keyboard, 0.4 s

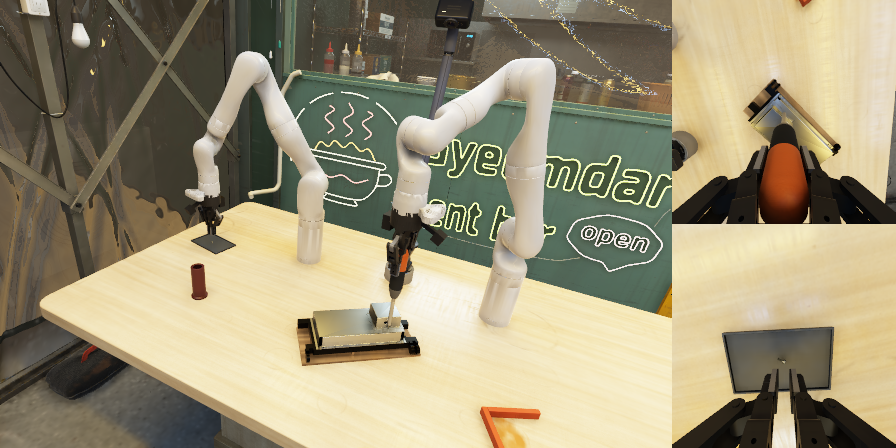R -417 660 1317, 0 100 0, -78 0 63, 12. L 192 461 806, 0 100 0, -56 0 -83, 35. Camera 1484, 3 42 91, 100 -8 0

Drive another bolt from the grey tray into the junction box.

L> a1 f3 s1 x9
